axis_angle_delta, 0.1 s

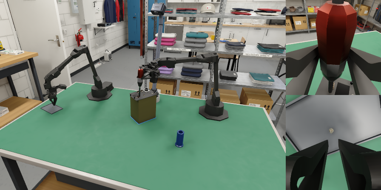R 348 -696 796, -2 1 -100, -60 -80 0, 14. L 319 -13 1081, 88 -40 -26, -40 -91 3, 33. Camera 1341 318 1507, -85 -26 -45, -29 96 0

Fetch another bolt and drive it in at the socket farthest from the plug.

right position: 0.0 0.0 0.0; rotation: -0.55 -0.83 0.02 0.1; gripper: 1.4
left position: -0.1 0.2 -0.2; rotation: -0.81 -0.45 -0.37 1.1; gripper: 2.2
